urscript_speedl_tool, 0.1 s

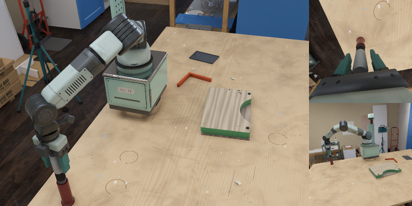R -350 807 799, 0 100 0, 91 0 -41, 57. Camera 1749, -3 58 81, 100 5 0

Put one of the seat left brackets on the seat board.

speedl(in_tool([-0.005, -0.002, -0.190, 0.00, 0.00, 0.00]), a=5)
rq_move(101)
